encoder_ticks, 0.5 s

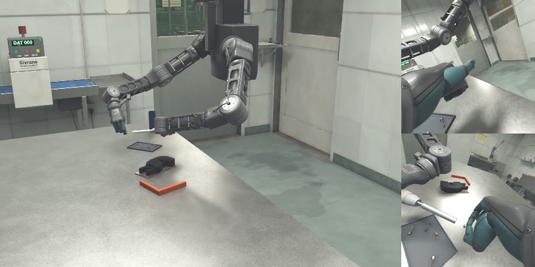R joints 55 4 -59 49 89 -67 -50, 556 82 78, -26 13 -96, 15 98 9, 0, tips 17 41 105, 19 54 108, 7 45 63, -10 43 55. L joints 22 49 -54 101 117 -63 -81, 324 97 49, -28 -42 -86, 12 88 -47, 0, tips 66 -95 79, 22 -45 83, 5 -43 78, -12 -42 75. Torso joints 361. Base. Camera 699 2073 700, -24 -92 -30, -97 26 -1
2673,2090,1377,2610,3062,1286,1481,0,17,41,105,19,54,108,7,45,63,-10,43,55,2296,2609,1435,3193,3379,1327,1125,0,66,-95,79,22,-45,83,5,-43,78,-12,-42,75,361,0,0,2048

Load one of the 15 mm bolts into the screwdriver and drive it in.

2673,2090,1377,2610,3062,1286,1480,0,20,52,99,22,42,99,7,45,63,-10,43,55,2296,2611,1435,3195,3378,1328,1124,0,65,-95,80,22,-45,78,5,-43,74,-12,-42,73,361,0,0,2048
